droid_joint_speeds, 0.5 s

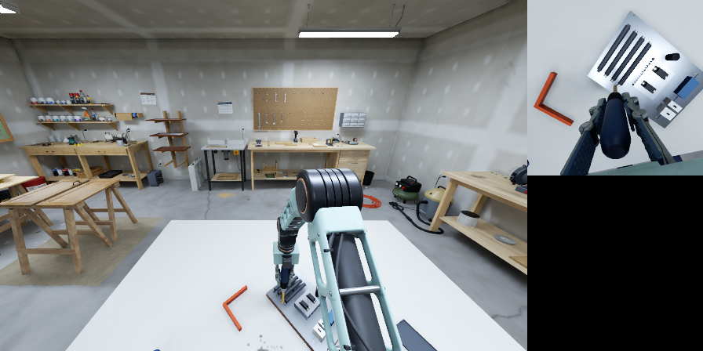R joints -6 40 0 102 0 37 6, 532 50 170, 2 0 -100, 0 -100 0, 29. Torso joints 436. Base. Camera 13 135 851, 93 0 -37, 0 -100 0

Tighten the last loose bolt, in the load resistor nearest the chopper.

[0.02, 0.00, 0.00, 0.01, 0.00, -0.01, -0.02, 0.89, 0.000, 0.000, 0.000, 0.000]
